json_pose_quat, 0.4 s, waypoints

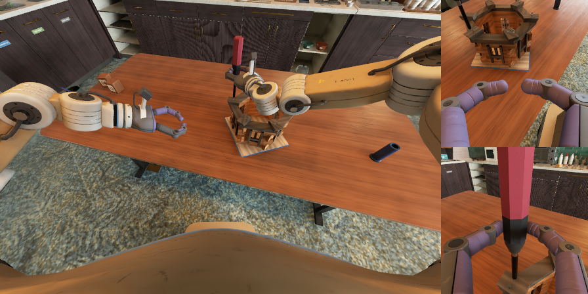R 654 -60 312, 95 28 -16, 28 -96 -3, 23, tips 0 -20 145, 0 20 146. L 422 113 268, 36 -79 -50, -91 -41 0, 15, tips 0 16 130, 0 -15 130. Base. Head 0 55. Camera 94 1 605, 57 0 -82, 0 -100 0
{"right": {"position": [0.654, -0.060, 0.312], "rotation": [0.103, -0.754, -0.096, -0.641], "gripper": 0.023, "thumb": [0.000, -0.020, 0.145], "index": [0.000, 0.020, 0.146]}, "left": {"position": [0.422, 0.113, 0.268], "rotation": [0.272, 0.728, -0.469, 0.420], "gripper": 0.015, "thumb": [0.000, 0.016, 0.130], "index": [0.000, -0.015, 0.130]}, "base": [0.000, 0.000, 0.000], "head": [0.000, 0.961]}

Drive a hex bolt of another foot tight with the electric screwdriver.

{"right": {"position": [0.653, -0.060, 0.309], "rotation": [0.103, -0.754, -0.097, -0.641], "gripper": 0.008, "thumb": [0.000, 0.005, 0.133], "index": [0.000, -0.018, 0.125]}, "head": [0.001, 0.961]}
